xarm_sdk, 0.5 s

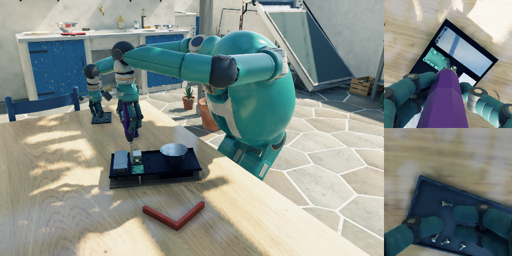R 541 -457 23, -4 -6 -100, 10 -99 6, 10, tips 0 -14 129, 12 13 131, -12 13 131. L 584 131 196, 1 2 -100, 22 -97 -2, 22, tips 0 19 145, 12 -21 146, -12 -19 146. Base. Camera 892 1031 590, -48 -78 -39, -86 52 1
right.set_servo_cartesian([541.1, -456.7, 23.0, 176.7, 2.9, 5.8])
right.set_gripper_position(69)
right.move_thumb(0.0, -14.1, 129.4)
right.move_index(11.5, 13.1, 130.5)
right.move_middle(-11.5, 13.2, 130.6)
left.set_servo_cartesian([583.7, 130.7, 195.6, -178.8, -0.8, 12.9])
left.set_gripper_position(151)
left.move_thumb(0.0, 19.3, 144.7)
left.move_index(11.5, -20.9, 146.0)
left.move_middle(-11.5, -19.4, 145.9)
base.move(0.0, 0.0, 0.0)

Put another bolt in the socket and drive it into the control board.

right.set_servo_cartesian([546.0, -456.9, 5.2, 176.7, 2.9, 6.3])
right.move_thumb(0.0, -14.3, 130.2)
right.move_index(11.5, 13.2, 130.4)
right.move_middle(-11.5, 13.3, 130.5)
left.set_servo_cartesian([583.8, 130.8, 193.1, -178.8, -0.8, 12.9])
left.set_gripper_position(48)
left.move_thumb(0.0, 4.2, 138.7)
left.move_index(11.5, -6.9, 141.0)
left.move_middle(-11.5, -8.5, 142.0)
